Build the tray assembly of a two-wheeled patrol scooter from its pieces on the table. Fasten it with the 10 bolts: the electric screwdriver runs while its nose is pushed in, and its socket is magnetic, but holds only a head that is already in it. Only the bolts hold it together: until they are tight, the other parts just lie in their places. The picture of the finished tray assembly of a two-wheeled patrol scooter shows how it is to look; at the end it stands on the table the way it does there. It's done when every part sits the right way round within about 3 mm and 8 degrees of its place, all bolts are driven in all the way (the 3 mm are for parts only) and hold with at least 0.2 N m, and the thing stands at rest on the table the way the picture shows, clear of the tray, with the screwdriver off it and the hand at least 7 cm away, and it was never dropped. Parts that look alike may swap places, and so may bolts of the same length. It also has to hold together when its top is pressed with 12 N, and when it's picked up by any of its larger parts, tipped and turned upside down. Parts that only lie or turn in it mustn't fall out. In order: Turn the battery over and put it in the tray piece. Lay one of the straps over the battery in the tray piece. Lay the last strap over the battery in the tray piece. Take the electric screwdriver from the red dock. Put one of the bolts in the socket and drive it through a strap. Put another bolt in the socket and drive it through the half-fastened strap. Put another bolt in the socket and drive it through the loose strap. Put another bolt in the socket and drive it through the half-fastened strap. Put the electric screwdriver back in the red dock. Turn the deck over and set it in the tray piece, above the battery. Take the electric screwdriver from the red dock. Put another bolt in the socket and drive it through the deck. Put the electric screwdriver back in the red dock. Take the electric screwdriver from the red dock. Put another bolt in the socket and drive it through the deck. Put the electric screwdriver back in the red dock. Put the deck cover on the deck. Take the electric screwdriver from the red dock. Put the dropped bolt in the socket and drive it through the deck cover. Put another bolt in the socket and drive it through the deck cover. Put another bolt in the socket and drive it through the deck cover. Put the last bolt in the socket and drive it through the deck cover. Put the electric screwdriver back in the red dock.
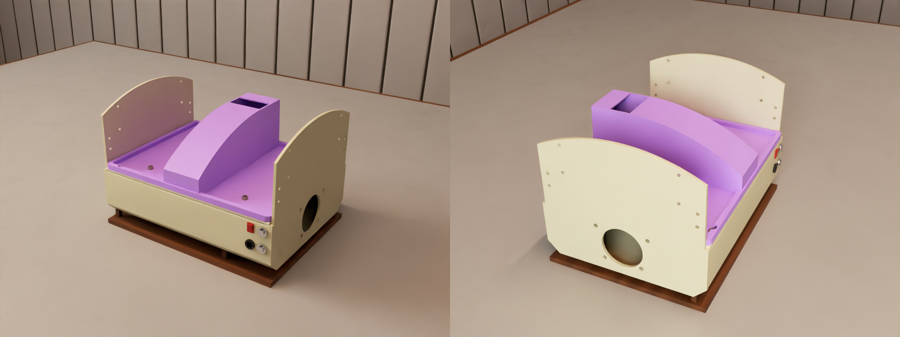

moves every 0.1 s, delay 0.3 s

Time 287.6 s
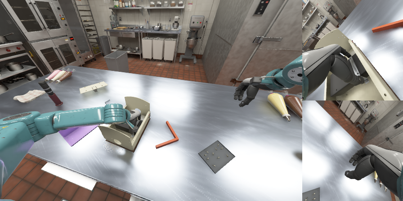C540 R596572333500600500528500596030t515524624i522569625m504569625e622542247 L477619336499600499464498407050t515498624i515410626m506455563e396570298 E516541

L499494500
L499496500
hold
hold
Lt500492500
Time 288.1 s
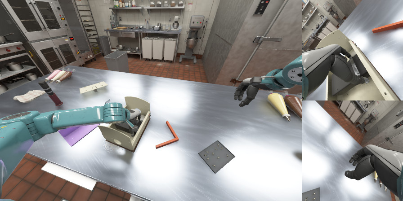C540 R596572333500600500528500596030t515524624i522569625m504569625e622542247 L477618335499600499464498407051t516499625i515410626m506455563e396570299 E516541

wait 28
Lt499492501
hold
hold
hold
